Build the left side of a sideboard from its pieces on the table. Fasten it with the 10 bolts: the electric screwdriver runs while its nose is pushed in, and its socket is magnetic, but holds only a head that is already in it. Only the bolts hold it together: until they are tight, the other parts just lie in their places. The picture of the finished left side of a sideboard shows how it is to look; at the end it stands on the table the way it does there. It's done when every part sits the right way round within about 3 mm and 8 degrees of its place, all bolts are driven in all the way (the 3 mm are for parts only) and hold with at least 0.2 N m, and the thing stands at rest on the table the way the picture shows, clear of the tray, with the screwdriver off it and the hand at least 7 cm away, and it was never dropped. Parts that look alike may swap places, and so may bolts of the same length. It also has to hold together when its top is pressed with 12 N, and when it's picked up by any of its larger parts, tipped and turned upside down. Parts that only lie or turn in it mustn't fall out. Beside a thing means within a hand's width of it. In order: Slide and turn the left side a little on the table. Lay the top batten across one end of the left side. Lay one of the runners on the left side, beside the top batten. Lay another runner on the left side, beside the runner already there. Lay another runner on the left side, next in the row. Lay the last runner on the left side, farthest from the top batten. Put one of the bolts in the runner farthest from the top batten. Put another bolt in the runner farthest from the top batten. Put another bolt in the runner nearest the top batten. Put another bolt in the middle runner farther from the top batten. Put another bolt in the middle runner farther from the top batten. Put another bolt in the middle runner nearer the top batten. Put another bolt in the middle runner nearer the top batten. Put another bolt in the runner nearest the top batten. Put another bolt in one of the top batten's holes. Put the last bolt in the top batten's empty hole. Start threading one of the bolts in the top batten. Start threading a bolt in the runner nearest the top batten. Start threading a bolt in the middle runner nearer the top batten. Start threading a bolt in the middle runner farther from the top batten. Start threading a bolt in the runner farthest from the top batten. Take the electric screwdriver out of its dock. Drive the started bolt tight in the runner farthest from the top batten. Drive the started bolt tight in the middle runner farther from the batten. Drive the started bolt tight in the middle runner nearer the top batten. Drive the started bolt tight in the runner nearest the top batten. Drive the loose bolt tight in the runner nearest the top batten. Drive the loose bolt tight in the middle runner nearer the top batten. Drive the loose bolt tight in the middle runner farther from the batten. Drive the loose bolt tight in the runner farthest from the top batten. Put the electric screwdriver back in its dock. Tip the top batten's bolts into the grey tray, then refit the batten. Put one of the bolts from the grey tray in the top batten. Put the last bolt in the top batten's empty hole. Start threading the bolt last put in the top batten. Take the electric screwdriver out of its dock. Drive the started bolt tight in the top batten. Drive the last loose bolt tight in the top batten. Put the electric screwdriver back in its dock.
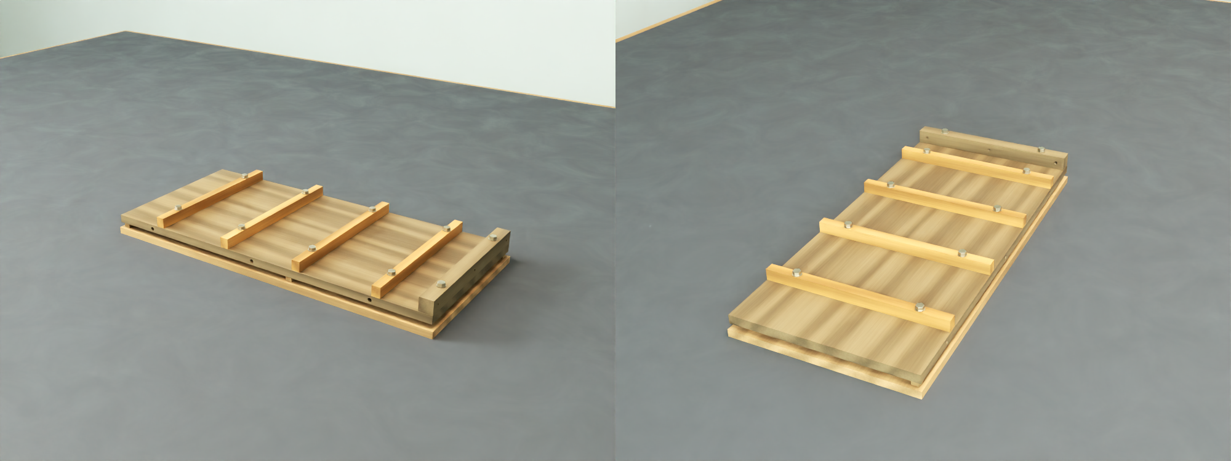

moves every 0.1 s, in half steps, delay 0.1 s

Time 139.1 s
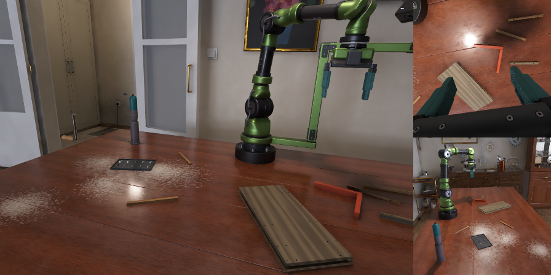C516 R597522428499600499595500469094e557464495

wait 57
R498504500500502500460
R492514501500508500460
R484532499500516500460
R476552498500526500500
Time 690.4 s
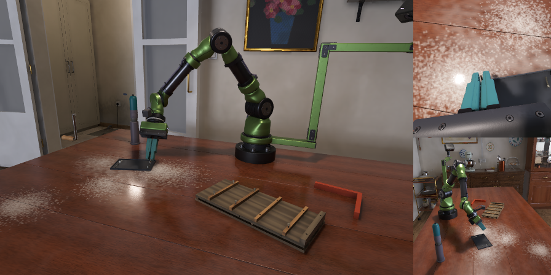C516 R455583454494588453400491498006e515478477

R588474458541482509500
R588476456541482507500
R587478449542482505500
R586478447542482505500
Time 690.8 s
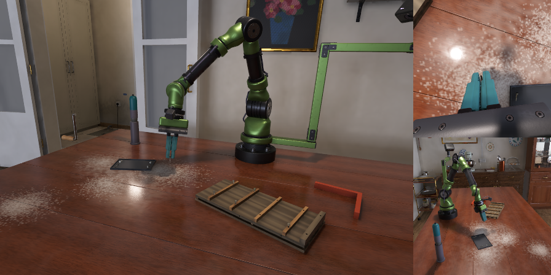C516 R475577444492598482403489481006e537471472

R584478447540482502500
R584482445538482502500
R580488444536482506500
R577494439531482509500
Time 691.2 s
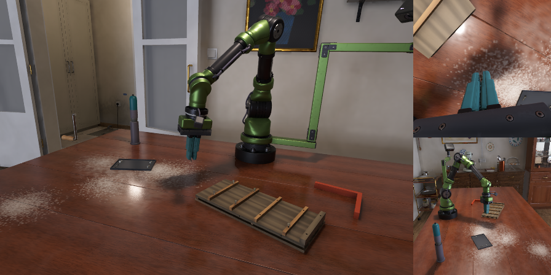C516 R493573432488599510407493465006e551473465

R574500433524482512500
R568506428520480515500
R561510423518480517500
R559514420518480517500
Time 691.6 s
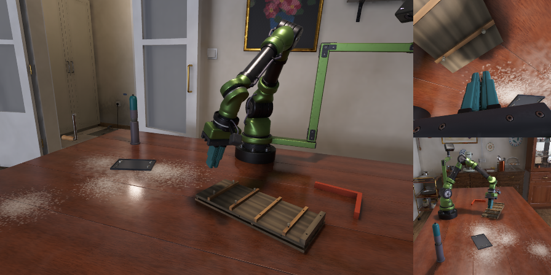C516 R508574417475594524414489450006e563480455

R562516419518480517500
R564516417518480517500
R560516417519480517500
R556516420519482517500
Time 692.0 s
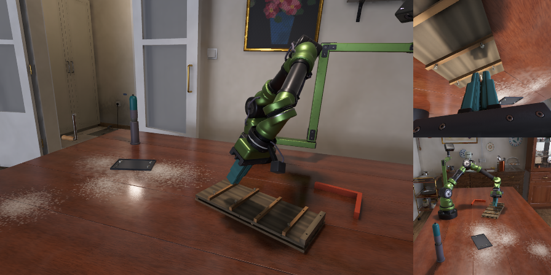C516 R521577398458585532424487436006e574494444

R555516422520484515500
R550518431518484513500
R541520446515488510500
R528520462509492508500
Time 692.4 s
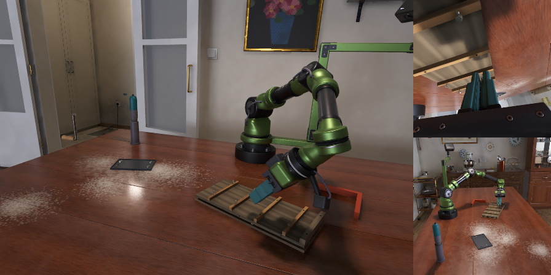C516 R531580385447576537432488427006e577509436

R513520480506496503500
R505518493502498500500
R502512498
R500508498
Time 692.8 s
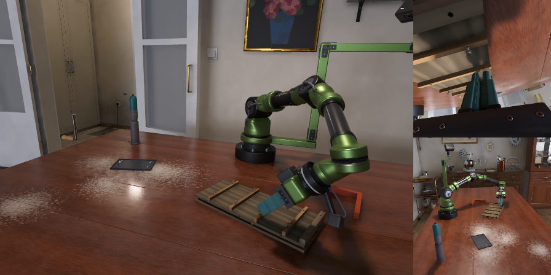C516 R534585381444573538435489425006e578518432

hold
R500500500
hold
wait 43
R502502502
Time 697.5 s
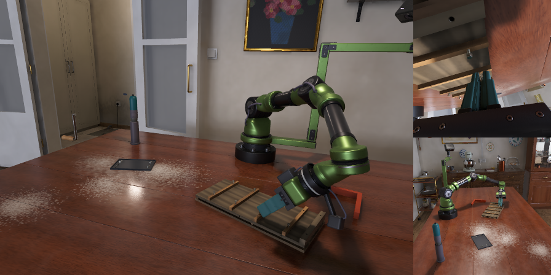C516 R534585380444573538435489425006e577519432

R502506502
R502506500
R500506500
R500506500
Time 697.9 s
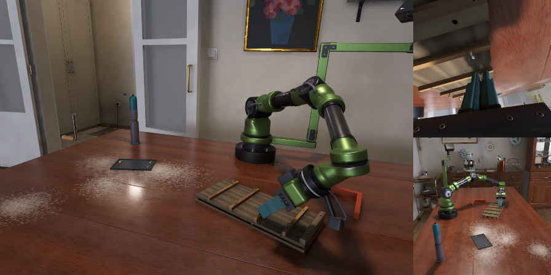C516 R535586381444573538435489425006e578519432

R500506500
hold
R500500500500500500500
hold
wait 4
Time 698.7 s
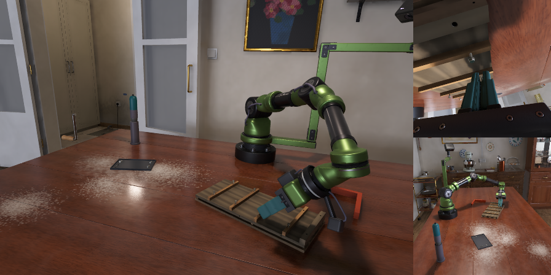C516 R535586381444573538435489425006e578519432

hold
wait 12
R500498500
R500494500
hold
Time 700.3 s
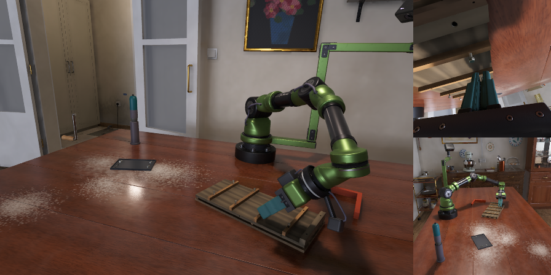C516 R535586381444573538435489425006e578519432

R500500500
hold
R500502500
hold
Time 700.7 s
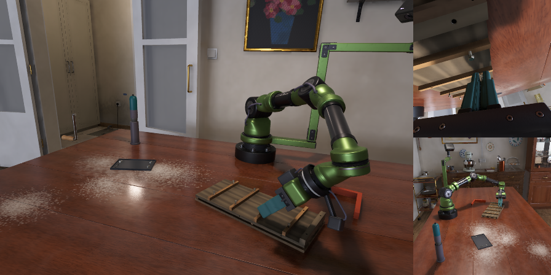C516 R535586381444573538435489425006e578519432

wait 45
R500502498
R500504498
R500506500
hold
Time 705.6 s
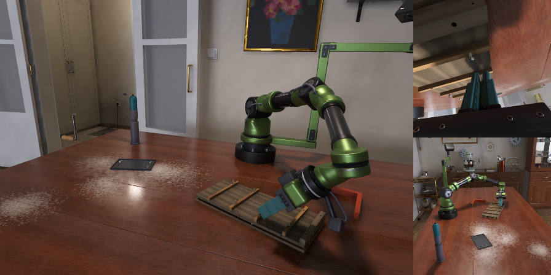C516 R535586380443573538435489425006e578520431

R500506500
hold
R500500500500500500500
hold
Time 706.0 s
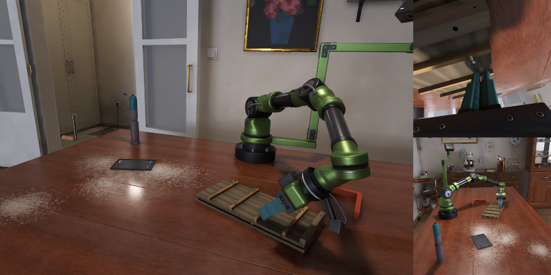C516 R535587381443573539435489425006e578520431

hold
hold
hold
hold
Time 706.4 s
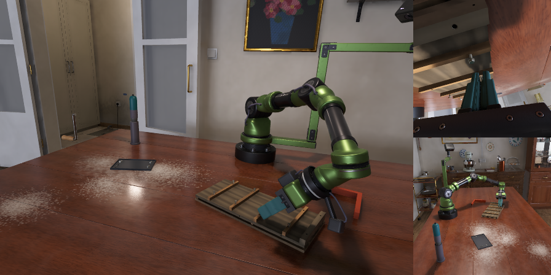C516 R535586381443573538435489425006e578520431

hold
hold
hold
hold
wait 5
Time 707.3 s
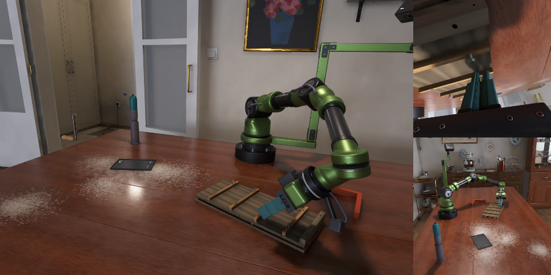C516 R535586381443573539435489425006e578520431

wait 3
R500498500
R500494500
R498492500
hold
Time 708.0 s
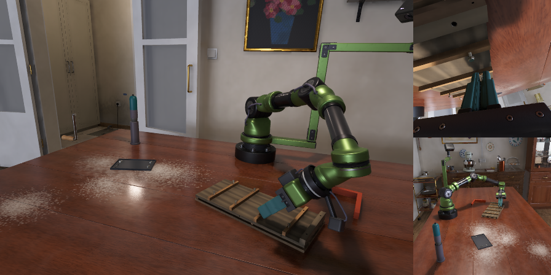C516 R535585380443573538435489425006e578519432

R500502502
hold
hold
hold
hold
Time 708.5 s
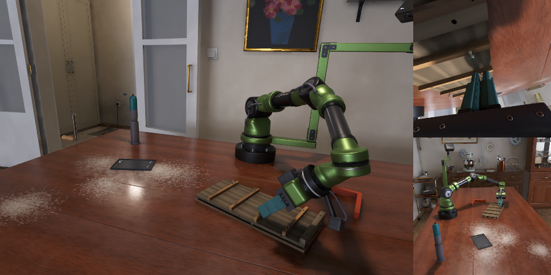C516 R535586381443573538435489425006e578519432

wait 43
R502502500
R502504500
R500506500
R500506500
hold
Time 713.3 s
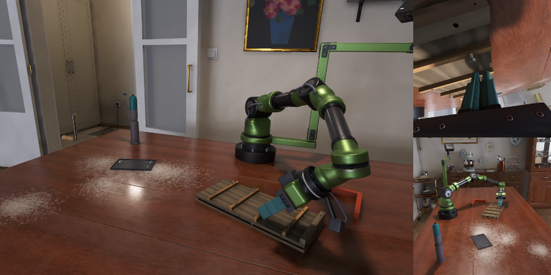C516 R535587381443573539435489425006e578520431

R500502498
hold
hold
R500502500
R500504500500500500514
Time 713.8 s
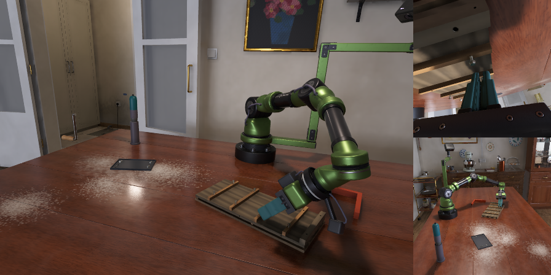C516 R535587381443573539435489425006e578520431

R500506502500500500505
hold
hold
hold
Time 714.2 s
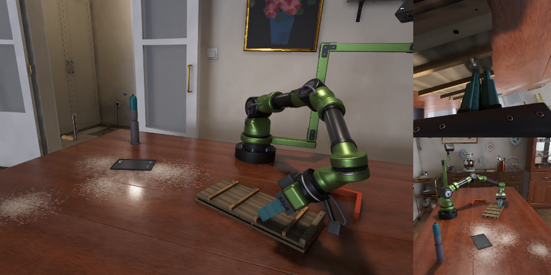C516 R535588381443573538435489425020e578520431

R500496498
R502492498
R502490498
R502490498
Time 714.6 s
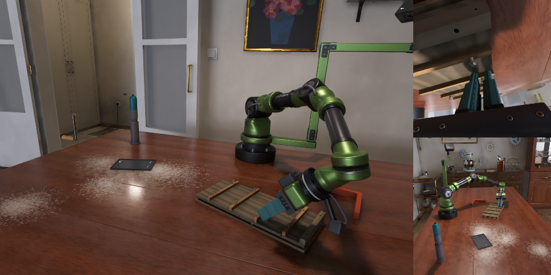C516 R535587381443573539435489425011e578520431

R502490498
R502490498
R502494498
hold
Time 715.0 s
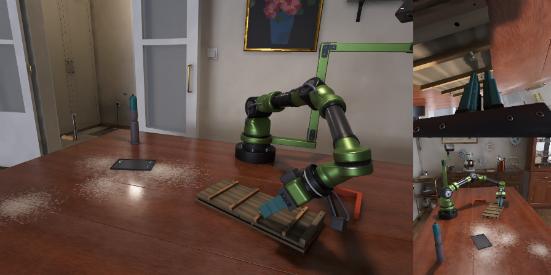C516 R536585380443573538435489425011e578519432

hold
hold
hold
hold
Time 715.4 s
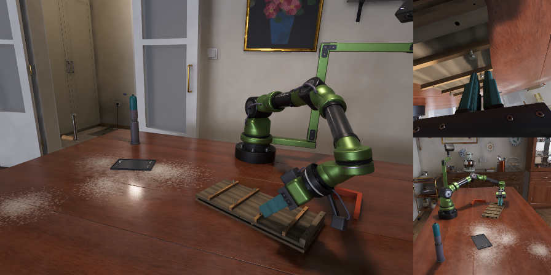C516 R536585380443573538435489425011e578520431

hold
hold
hold
hold
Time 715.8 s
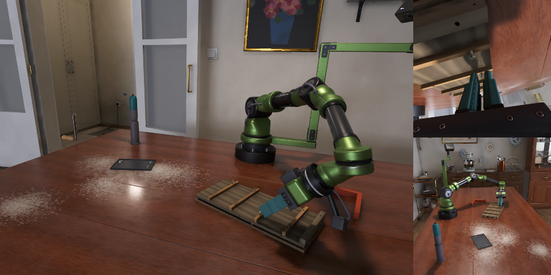C516 R536585380443573538435489425011e578520431

hold
hold
hold
hold
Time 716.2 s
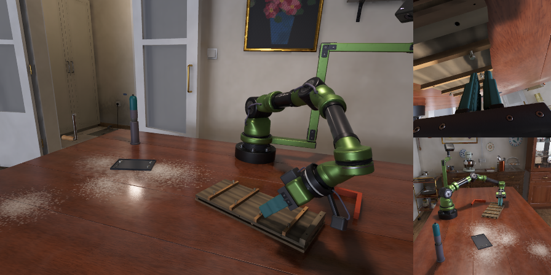C516 R536585380443573538435489425011e578520431

hold
hold
hold
hold
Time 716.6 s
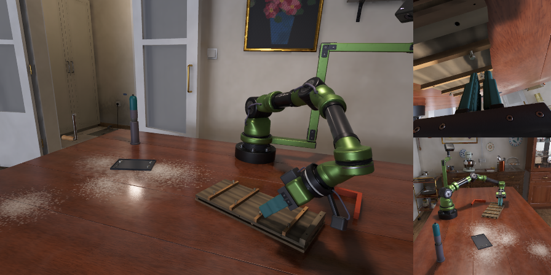C516 R536585380443573538435489425011e578520431

hold
hold
hold
hold
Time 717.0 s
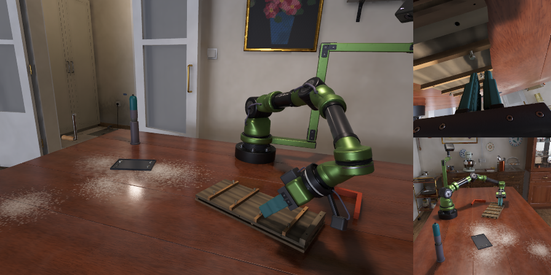C516 R536585380443573538435489425011e578520431

hold
hold
hold
hold
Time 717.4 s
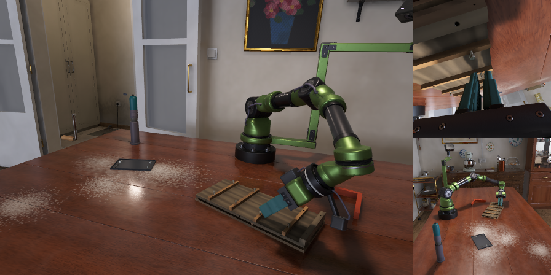C516 R536585380443573538435489425011e578520431

hold
hold
hold
hold
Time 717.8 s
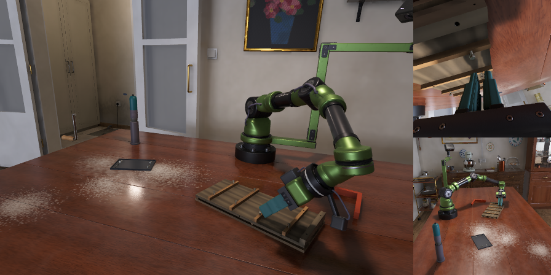C516 R536585380443573538435489425011e578520431

hold
hold
hold
hold
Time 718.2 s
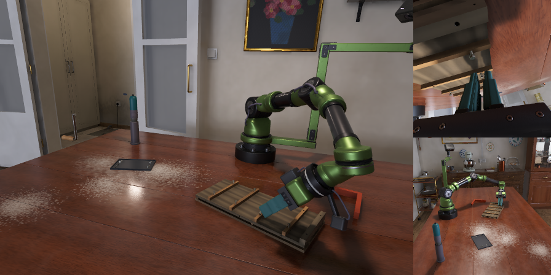C516 R536585380443573538435489425011e578520431

hold
hold
hold
hold
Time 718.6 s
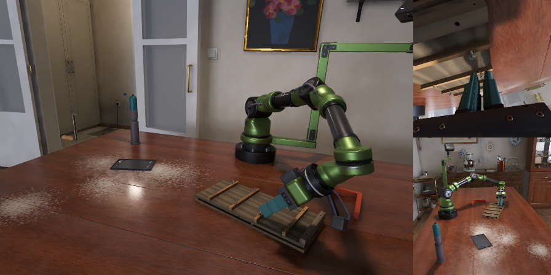C516 R536585380443573538435489425011e578520431

hold
hold
hold
hold
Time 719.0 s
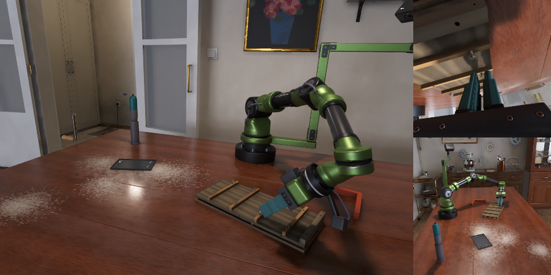C516 R536585380443573538435489425011e578520431

hold
hold
hold
hold
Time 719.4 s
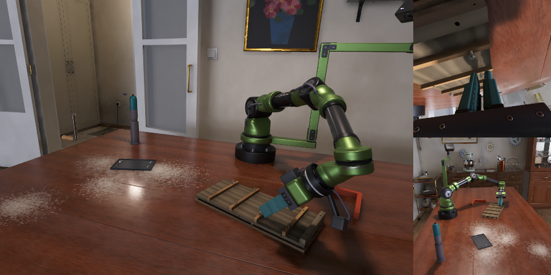C516 R536585380443573538435489425011e578520431

hold
hold
hold
hold
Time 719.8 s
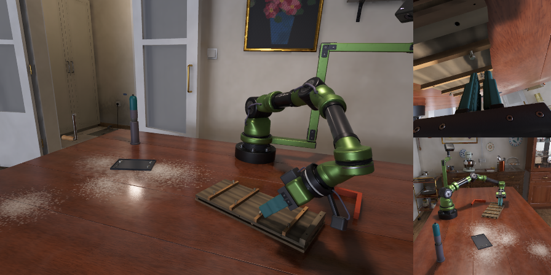C516 R536585380443573538435489425011e578520431

hold
hold
R500498500
R500494500
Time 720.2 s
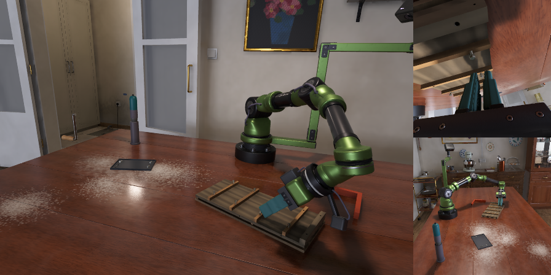C516 R536585380443573538435489425011e578519432

R500486500498500500517
R491472505494502499500
R480460513488504498500
R464448523480506499500
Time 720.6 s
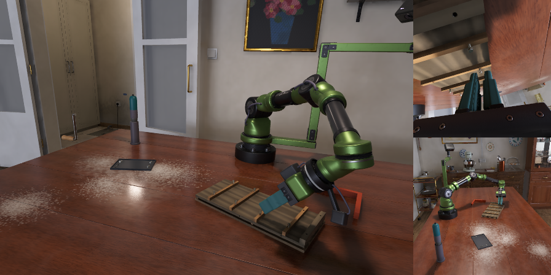C516 R534580381444574537434487426022e578513434

R452440531476508498500
R443446539474510496500
R432454546472510496500
R427466551472510496500
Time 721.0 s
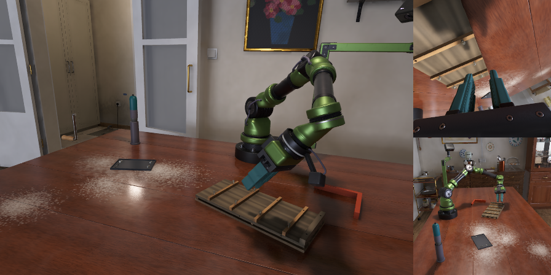C516 R523568388448582525429475434028e576494445

R422474556472512496500
R420480558472512496500
R420480556473512494500
R420480558473512494500
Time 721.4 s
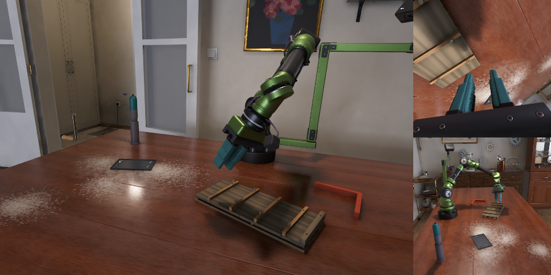C516 R506563401453588511423465447028e569480457

R417480560473512494500
R415482559473512492500
R418484558473512490500
R420488556473512490500
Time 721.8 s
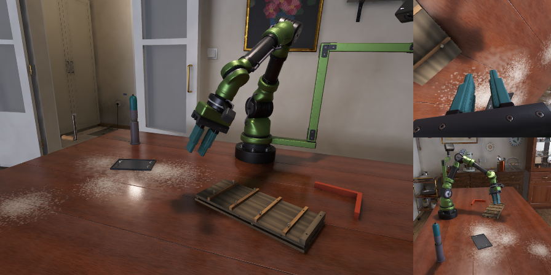C516 R487559414459591496416461462028e557471468

R420494554475512492500
R420500554475512490500
R420506554476510488500
R416512555475512490500
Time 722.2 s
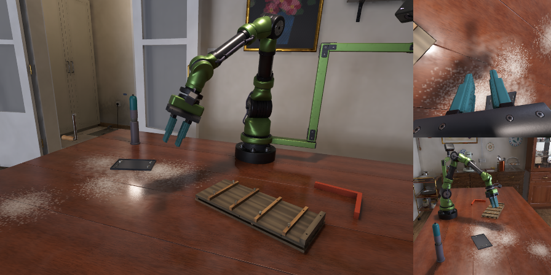C516 R470558426466592481410462478028e545469475

R414514557473512490500
R417516562474512488500
R419514562476512486500
R420514558476510486500
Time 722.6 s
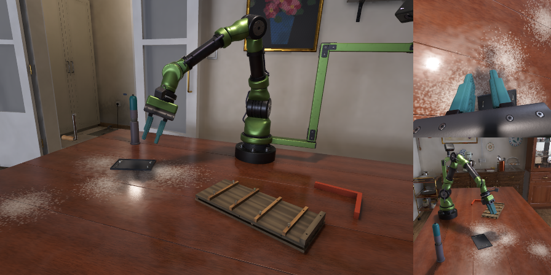C516 R451562439473590466405469493028e530471477

R420518556476510486500
R422522554476512486500
R425530551476512484500
R431544548476510484500
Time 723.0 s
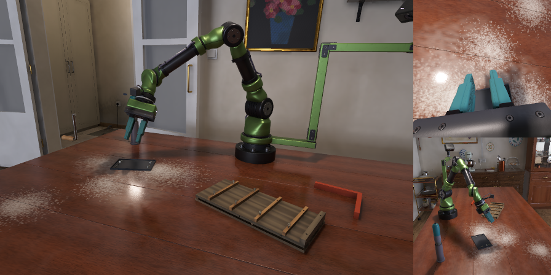C516 R434566451480585452402480506028e511480479

R440558547476510484500
R449566540478510484500
R458568534482508485500
R472560524487506490500
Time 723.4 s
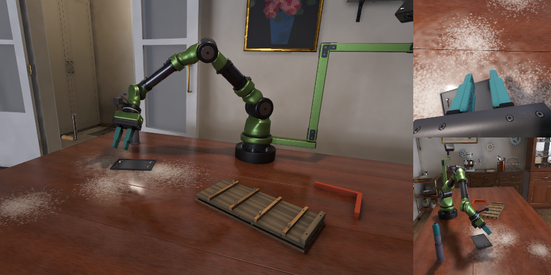C516 R421579460487578439401495515028e493495485

R484546514491504494500e467544505
R491528505494502497500
R496516501e494514489
hold
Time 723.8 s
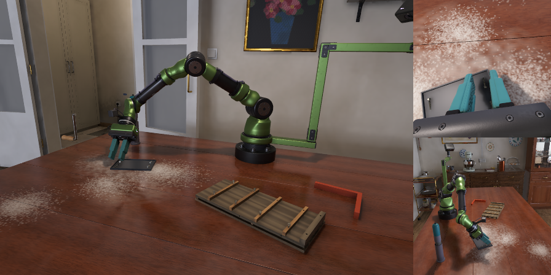C516 R418587463489575435402501518028e488501486

hold
hold
hold
hold
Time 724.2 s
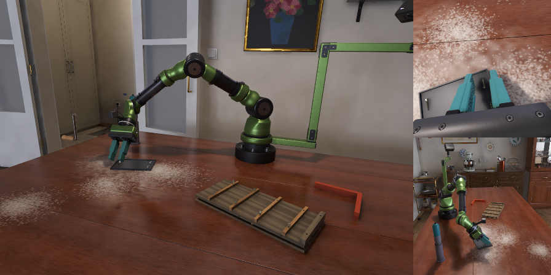C516 R418588463489575435402500518028e488502485

hold
hold
hold
hold
